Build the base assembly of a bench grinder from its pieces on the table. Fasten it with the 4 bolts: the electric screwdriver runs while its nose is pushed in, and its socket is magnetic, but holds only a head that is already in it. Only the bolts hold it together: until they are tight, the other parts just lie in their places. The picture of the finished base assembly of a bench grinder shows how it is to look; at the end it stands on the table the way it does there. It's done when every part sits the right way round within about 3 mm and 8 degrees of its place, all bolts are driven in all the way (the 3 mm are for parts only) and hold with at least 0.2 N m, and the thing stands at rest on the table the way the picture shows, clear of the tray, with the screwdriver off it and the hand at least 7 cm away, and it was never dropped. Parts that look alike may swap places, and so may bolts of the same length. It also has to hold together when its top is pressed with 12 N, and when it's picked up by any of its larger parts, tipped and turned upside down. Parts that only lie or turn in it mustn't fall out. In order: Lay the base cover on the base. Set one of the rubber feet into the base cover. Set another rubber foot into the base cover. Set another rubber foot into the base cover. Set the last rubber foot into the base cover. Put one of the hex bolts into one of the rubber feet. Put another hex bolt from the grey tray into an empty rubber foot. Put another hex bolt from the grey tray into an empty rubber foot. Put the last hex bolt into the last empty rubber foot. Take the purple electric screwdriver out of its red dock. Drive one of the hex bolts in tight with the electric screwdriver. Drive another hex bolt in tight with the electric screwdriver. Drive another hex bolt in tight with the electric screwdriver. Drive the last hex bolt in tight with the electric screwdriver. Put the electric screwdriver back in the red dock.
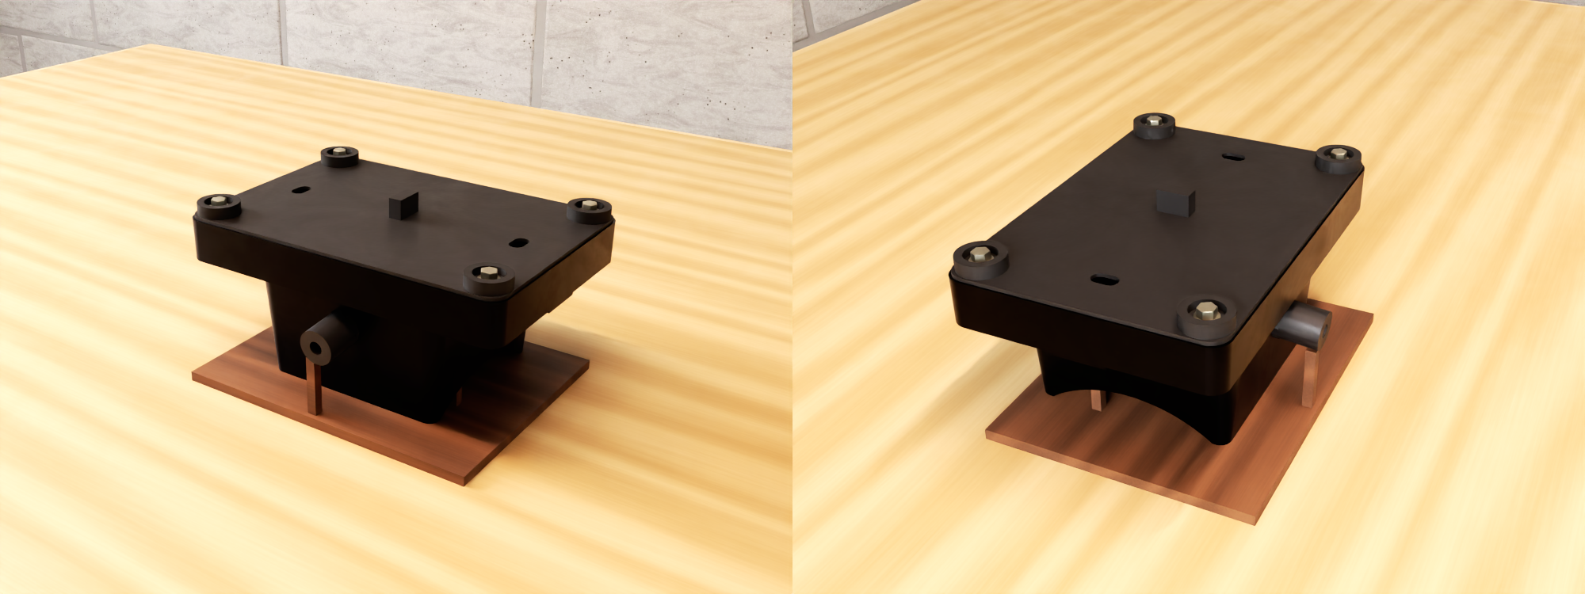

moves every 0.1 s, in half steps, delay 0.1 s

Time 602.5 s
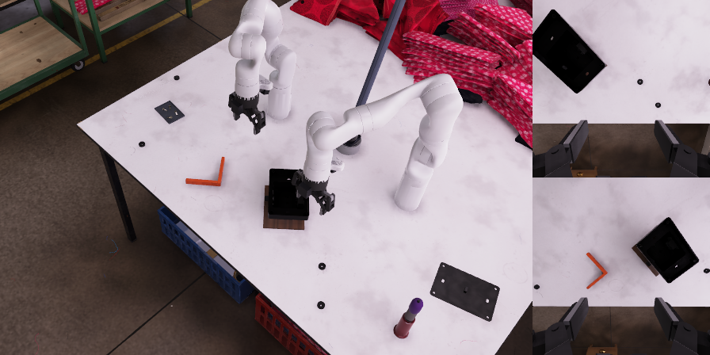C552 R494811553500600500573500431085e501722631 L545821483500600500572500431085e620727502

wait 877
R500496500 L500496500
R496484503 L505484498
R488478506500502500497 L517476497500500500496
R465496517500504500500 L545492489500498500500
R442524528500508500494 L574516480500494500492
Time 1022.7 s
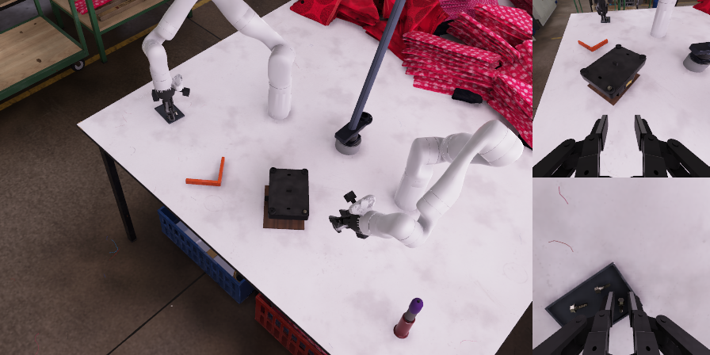C552 R414888641511599494511493401019e450752677 L569844489457567560581500559037e654740475

R500500500
hold
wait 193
R500496500
R500482500
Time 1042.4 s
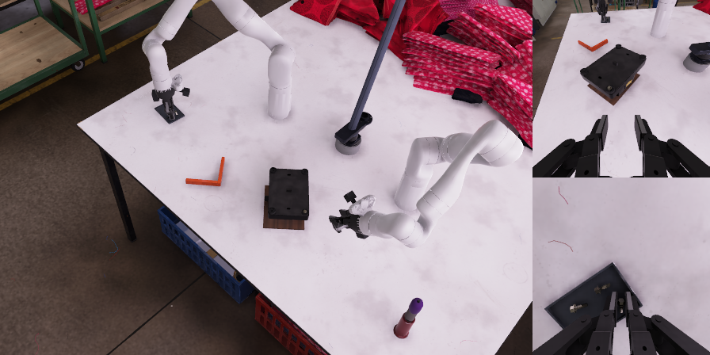C552 R414888641511599494511493401011e450752677 L569844489457567560581500559037e654740475

R502464496
R513452477501502494500
R533450454503504486500
R551460431503506479500
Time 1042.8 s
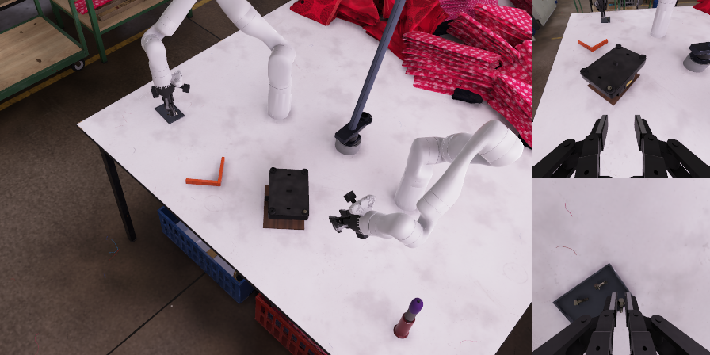C552 R416880638513599494510493401011e453748677 L569844489457567560581500559037e654740475

R562472419503508475500
R569480413502510472500
R570478410502508472500
R570480411500508473500
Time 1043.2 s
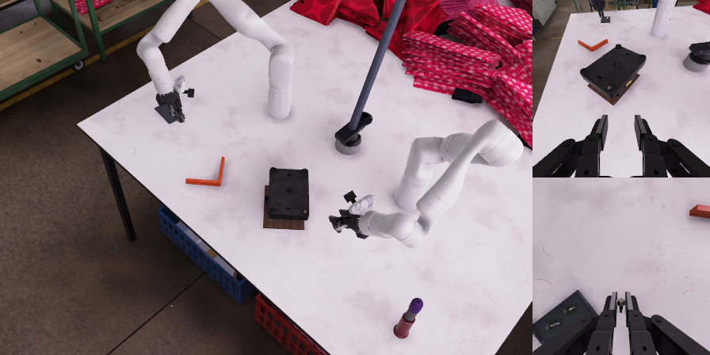C552 R429874622529595495502494400011e451748667 L569844489457567560581500559037e654740475

R569480413500508473500e482516451
R568480415500510473500
R567478412500508473500
R566480414500508473500
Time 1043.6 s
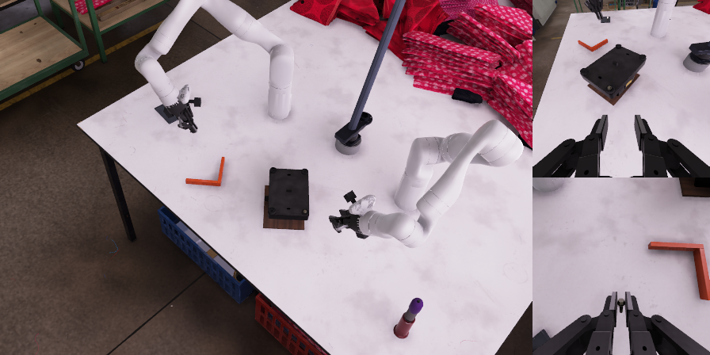C552 R443870604546588493495495400011e447750657 L569844489457567560581500559037e654740475

R567478412499508475500
R569476413497510474500
R569474413497510474500
R566476414497510474500
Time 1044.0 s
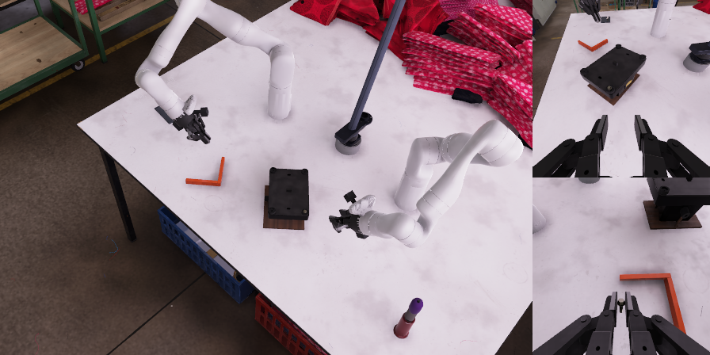C552 R457865586561579489488496401011e444755648 L569844489457567560581500559037e654740475

R569478413497508474500
R569482413497508474500
R569484413495510473500
R571484414494510475500
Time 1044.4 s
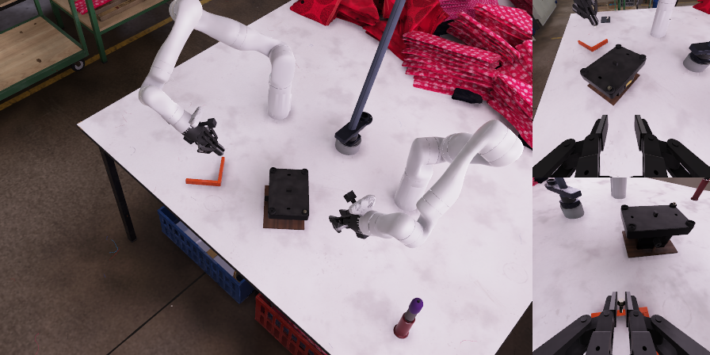C552 R471860567573566484482497402011e440762640 L569844489457567560581500559037e654740475

R569484413494510475500
R570484411494510475500
R567488412494510475500
R567488412493510474500
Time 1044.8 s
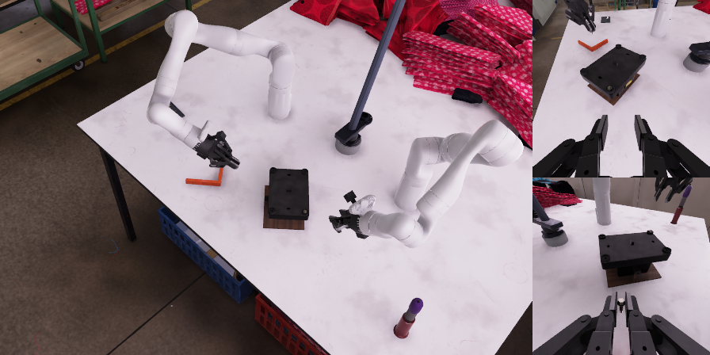C552 R486857549583551477475498403011e436770631 L569844489457567560581500559037e654740475

R567490412492510476500e491550455
R565490412492510476500
R565492412493510477500
R562494412493512477500
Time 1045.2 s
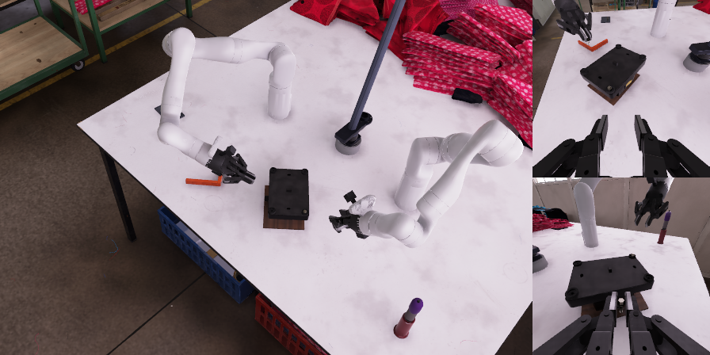C552 R500855531589535470469498405011e434781621 L569844489457567560581500559037e654740475

R564494413492510476500
R559500420492510476500
R548510432493510479500
R529522458492508485500
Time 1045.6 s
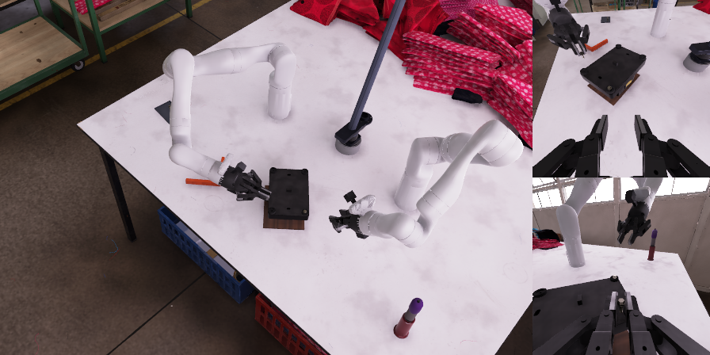C552 R513854514591518464463500407011e434796610 L569844489457567560581500559037e654740475

R511526483494506490500
R499520497
hold
hold
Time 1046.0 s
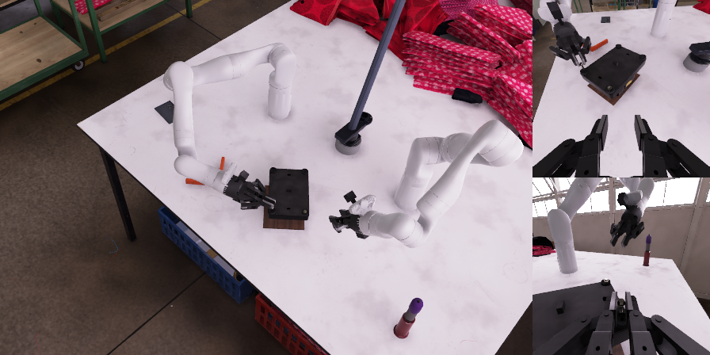C552 R516858510591511460460499408011e433807607 L569844489457567560581500559037e654740475

hold
R500500500
hold
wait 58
R500506500
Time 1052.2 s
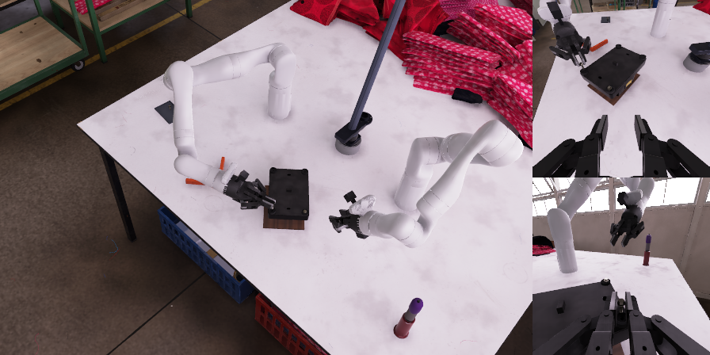C552 R516858510591511460460499408011e433807607 L569844489457567560581500559037e654740475

R498512499
R498514499
R500508500
R501506498
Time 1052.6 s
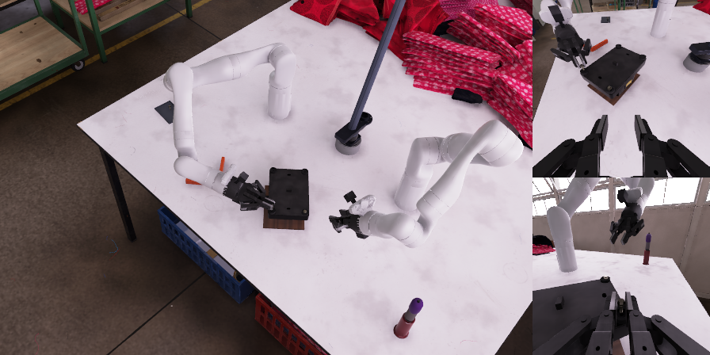C552 R515860510591511460460499408011e432808607 L569844489457567560581500559037e654740475

R501506498
hold
hold
hold
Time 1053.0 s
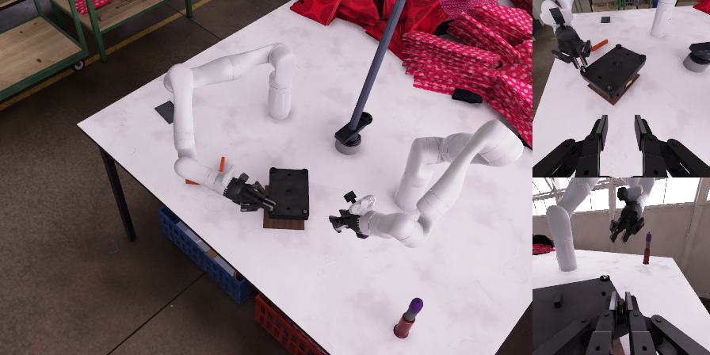C552 R515861510591511460460499408011e433809606 L569844489457567560581500559037e654740475

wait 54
R497500501
hold
R498502499
R500504500
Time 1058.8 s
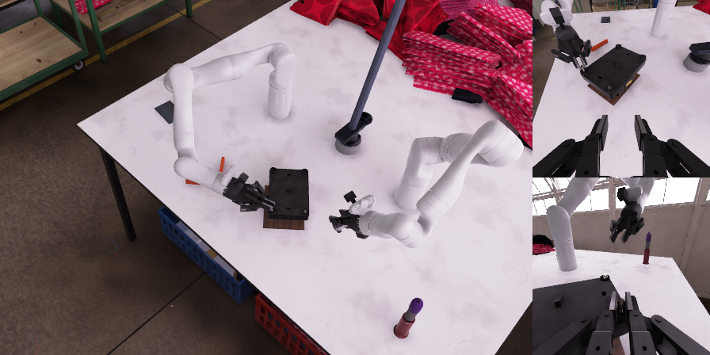C552 R515861510591511460460499408011e432809607 L569844489457567560581500559037e654740475

R502506501
hold
R500502500
hold
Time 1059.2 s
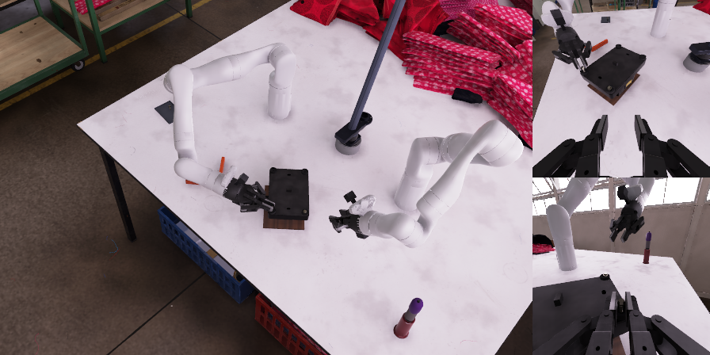C552 R515862510591511460460499408011e432810607 L569844489457567560581500559037e654740475

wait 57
R502502501
hold
R500504500
R498506499
R500506500
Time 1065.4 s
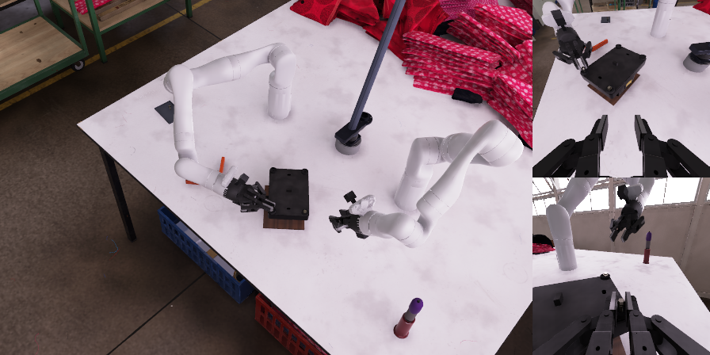C552 R515862510591511460460499408011e432810607 L569844489457567560581500559037e654740475

R502504501
hold
hold
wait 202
R500500500500500500514
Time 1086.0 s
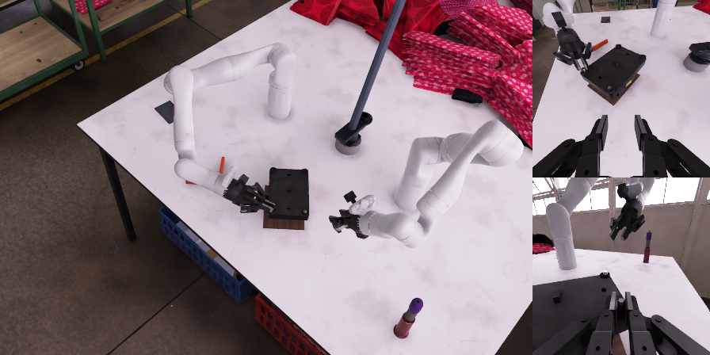C552 R515863510591511460460499408011e432811606 L569844489457567560581500559037e654740475

R500500500500500500510
hold
hold
R499496502
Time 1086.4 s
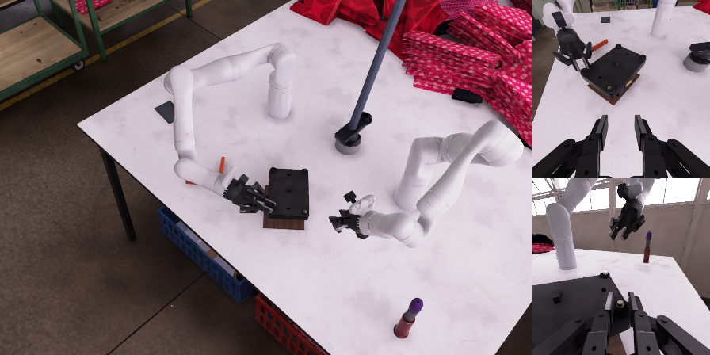C552 R515863510591511460460499408021e432811606 L569844489457567560581500559037e654740475

R498482504
R494468508504502502500
R484466519513508506500
R475476533524514510500
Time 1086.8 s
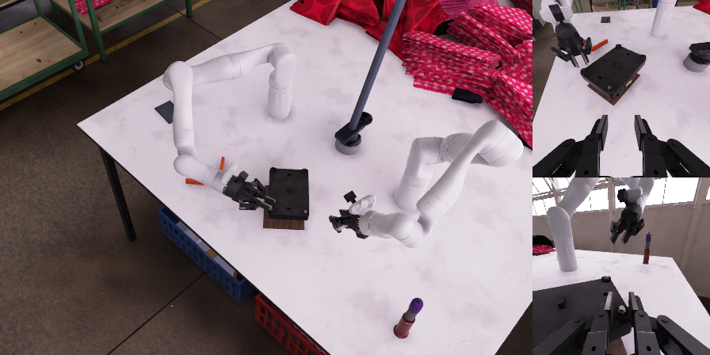C552 R515859511590513459459500409021e432808608 L569844489457567560581500559037e654740475

R468484542531516510500
R467488546532516511500e515390547
R466492548532518511500
R467490546533518509500
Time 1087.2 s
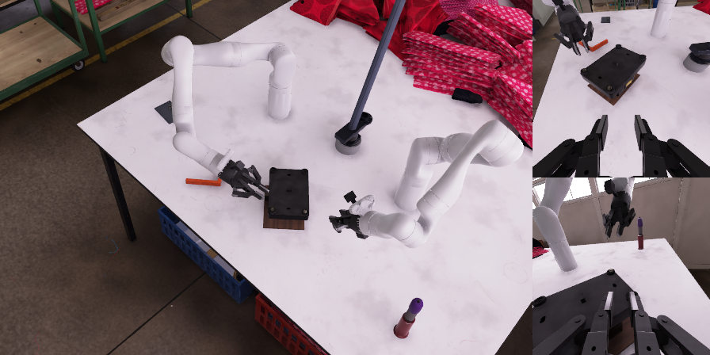C552 R508856520584529453448516416021e433788618 L569844489456567560581500559037e654740475

R464492547535516506500
R464490547533516505500
R465492550534516503500
R467490551535516501500
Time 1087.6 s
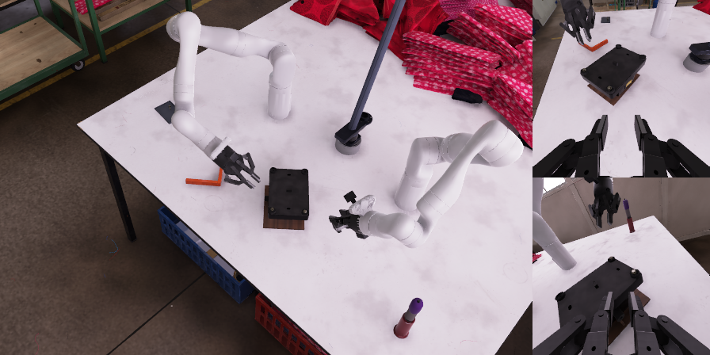C552 R501854530576543452437532429021e439769626 L569844489457567560581500559037e654740475

R465490550534518499500
R466490548535516497500
R467492546533516496500
R467492546534516494500
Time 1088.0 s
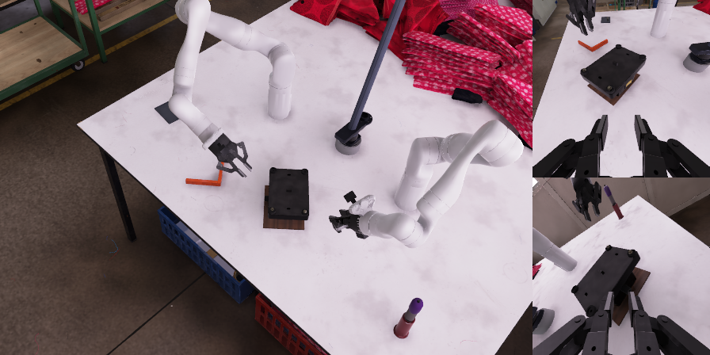C552 R494852540571554455430549448021e447755631 L569844489457567560581500559037e654740475

R468496549533516492500
R466496548534516490500
R466498548532516489500
R466498548531516486500
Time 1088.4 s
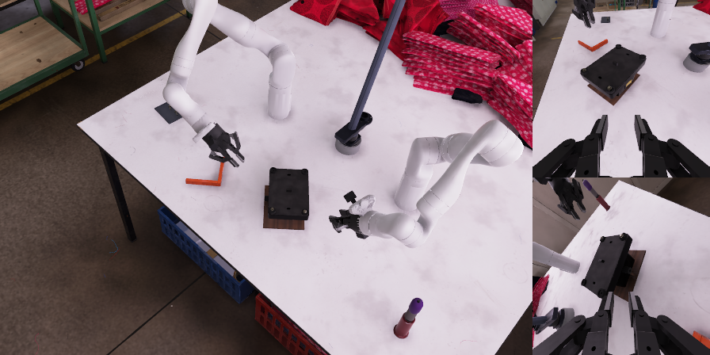C552 R487850550569560460428563471021e453748633 L569844489457567560581500559037e654740475

R466500548529516485500
R464498547526518488500
R467500544517526497500
R467502544510532507500
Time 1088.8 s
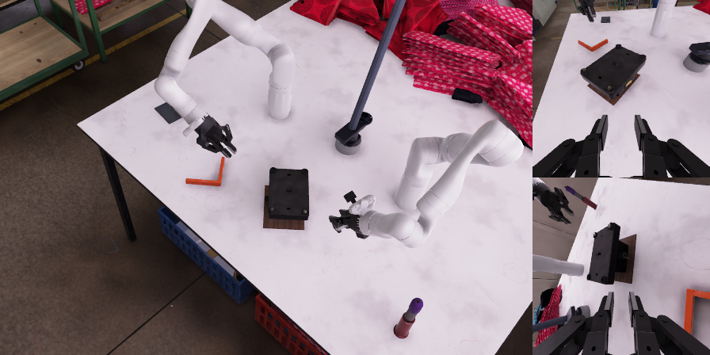C552 R479850560569561462432573493021e455746635 L569844489457567560581500559037e654740475

R467504544507534512500
R465506545507536512500
R467506544507536512500
R467506546509536513500
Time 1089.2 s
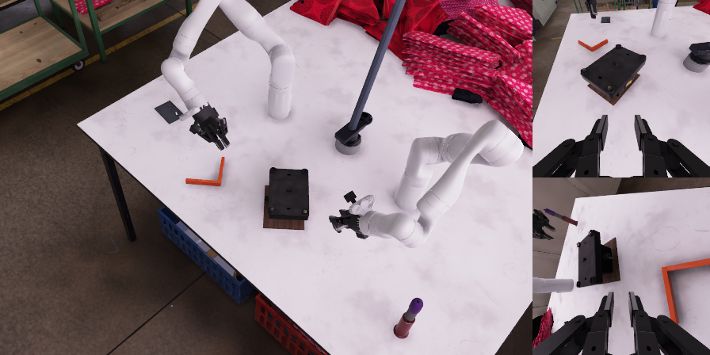C552 R473851569553568450428567515021e463737645 L569844489456567560581500559037e654740475

R465508545510536512500
R465508545511536510500
R465510545511534510500
R465510545513534511503
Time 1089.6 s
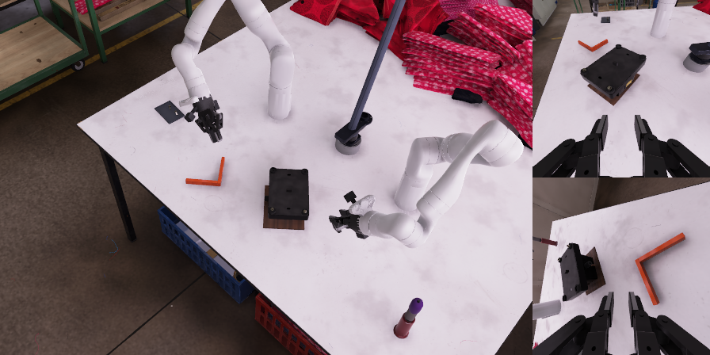C552 R466853579534576444430560538021e474730652 L569844489456567560581500559037e654740475

R467512546514536509500
R467510546513536506496
R466512548513536506500
R465512545514536507500
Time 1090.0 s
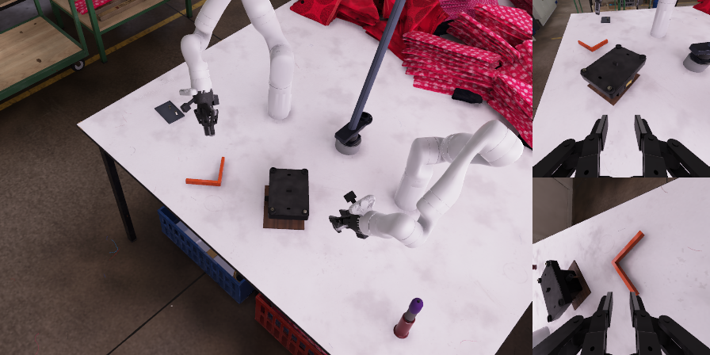C552 R458855588515582444440552560024e483725655 L569844489457567560581500559037e654740475

R467512544515536505500
R467510544514534503500
R467512546514534503500
R467512546516536503500
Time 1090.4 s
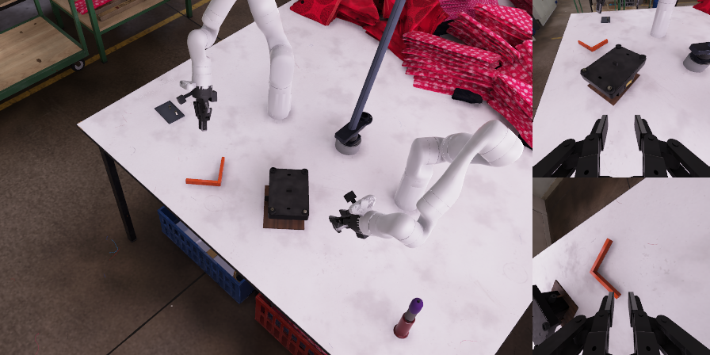C552 R451858598499587451456544578020e490722654 L569844489457567560581500559037e654740475

R467512546515536501500
R467510546515536501500
R466512548516536499500
R468512547514534498500
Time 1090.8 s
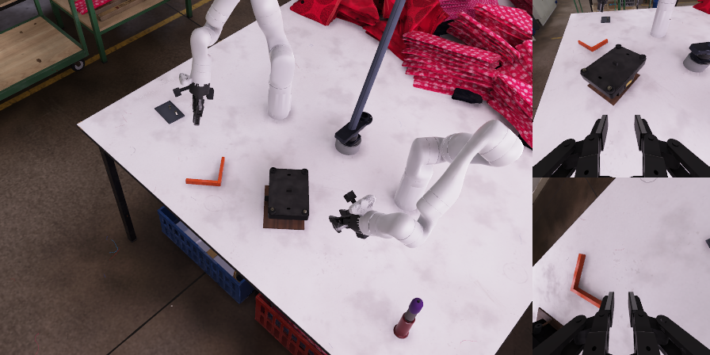C552 R444860607487592462478535591020e494721652 L569844489457567560581500559037e654740475

R468512547515534496500
R468514547516536494500
R467514546516536494500e494506457
R466514548514536494500
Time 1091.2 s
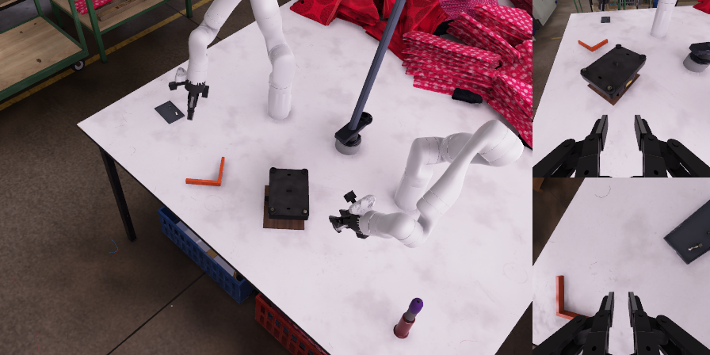C552 R438863617483595475504526597020e495721647 L569844489457567560581500559037e654740475

R468510547514534494500
R468512547512536493500
R469512545513536491500
R468514547512536490500
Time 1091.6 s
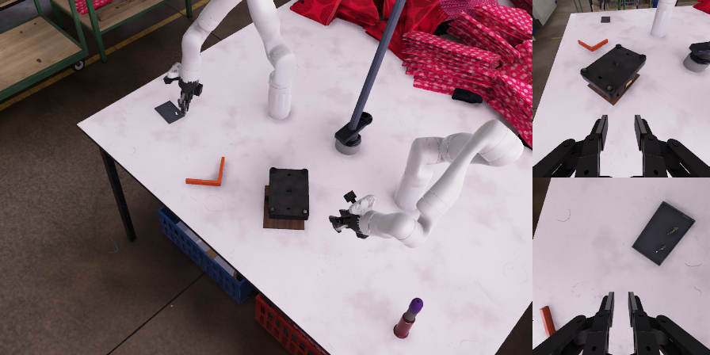C552 R431865627483598488530517594020e492723640 L569844489457567560581500559037e654740475

R469512545512534490500
R468512547510534489500
R469512545510534489500
R470514548509536486500
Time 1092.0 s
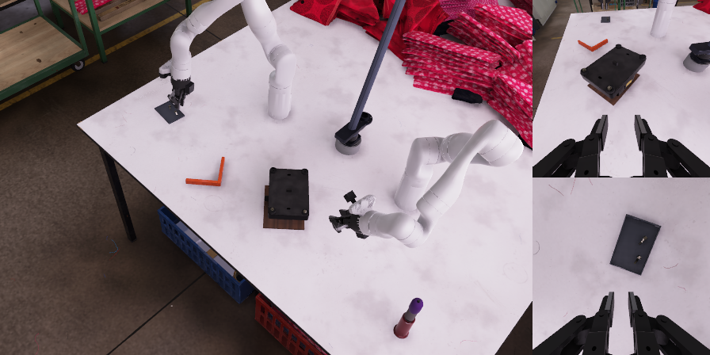C552 R424867637489599499553507584020e485727632 L569844489457567560581500559037e654740475

R469514545507536486500
R468512547506536487500
R470514543506534487500
R475518539504534487500
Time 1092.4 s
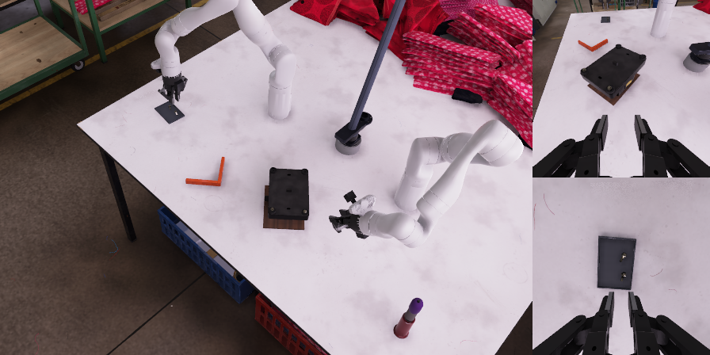C552 R418870646499600505573497568020e474734626 L569844489457567560581500559037e654740475

R480526532503536486500
R487532523503534486500
R493532510501526489500
R498524504501516494500
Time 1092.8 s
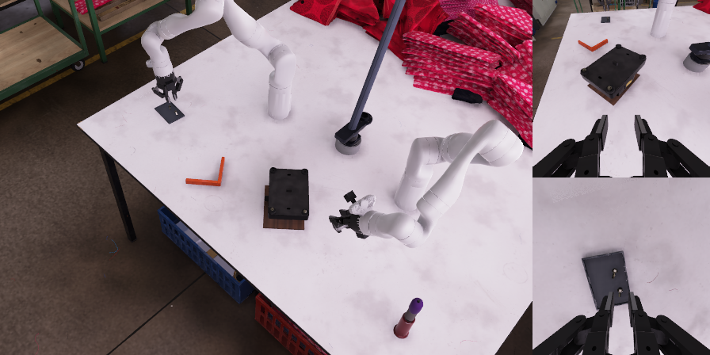C552 R414875652510599507587488548020e462743624 L569844489457567560581500559037e654740475

R500512500499508497500
hold
R499500502500500500500
hold
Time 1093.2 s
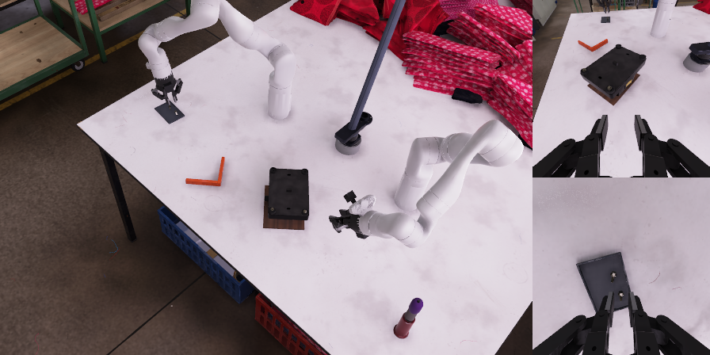C552 R414877652513599506589486543020e458747623 L569844489457567560581500559037e654740475

R500500500
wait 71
R500502500
R504512495
R509524491
R511532487
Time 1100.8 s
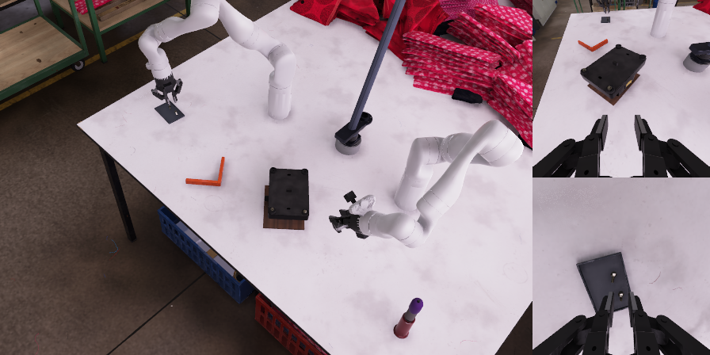C552 R414878652512599506589486543020e458747623 L569844489457567560581500559037e654740475

R508532488500498500500
R508528493
R506522496
R503516499
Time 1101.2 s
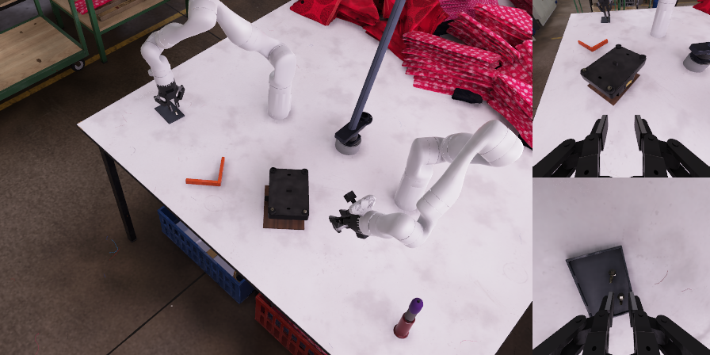C552 R416885650513599506589486544020e456750621 L569844489457567560581500559037e654740475

R502514501
R499510502
R499506502
R500502500
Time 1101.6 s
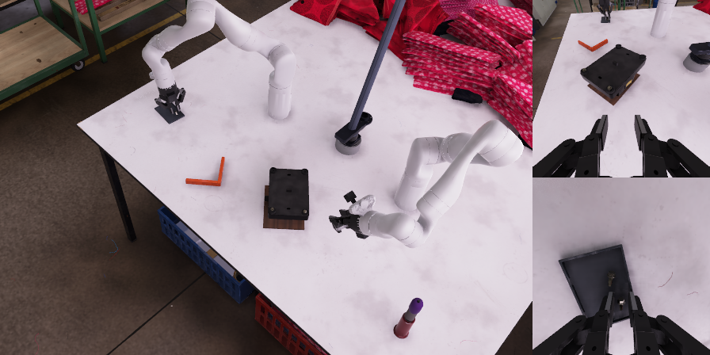C552 R416888650513599506589486544020e455751621 L569844489457567560581500559037e654740475

hold
R500500500500500500487
hold
hold
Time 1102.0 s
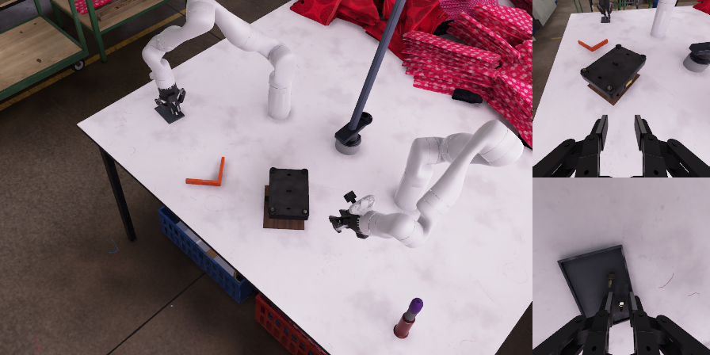C552 R416888650513599506589486544018e454751621 L569844489457567560581500559037e654740475

hold
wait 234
R500496500
R499484497
R498468495e520486492
